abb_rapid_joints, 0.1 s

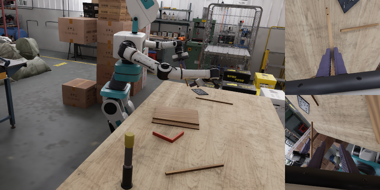R joints 71 31 -57 44 -58 104 54, 529 -158 202, -32 80 -50, -69 -56 -45, 40. L joints 70 56 -65 116 82 -74 137, 483 158 188, 29 -38 -88, 93 -9 35, 10. Torso joints 342. Base. Camera 295 -1782 678, -7 94 -35, 99 10 7
T_ROB_R: MoveAbsJ [70.9,31.1,-57.4,44.2,-57.8,103.8,53.7], vmax, fine, tool0;
T_ROB_R: g_MoveTo 40.0;
T_ROB_L: MoveAbsJ [70.4,56.4,-64.5,115.9,82.0,-74.1,137.4], vmax, fine, tool0;
T_ROB_L: g_MoveTo 9.7;
Set_torso [341.6];
Set_base [0.0,0.0,0.0];

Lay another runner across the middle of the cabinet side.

T_ROB_R: MoveAbsJ [68.6,27.7,-55.1,41.6,-53.4,101.0,57.5], vmax, fine, tool0;
T_ROB_L: MoveAbsJ [67.2,58.1,-61.2,115.3,86.5,-66.6,135.7], vmax, fine, tool0;
T_ROB_L: g_MoveTo 0.0;
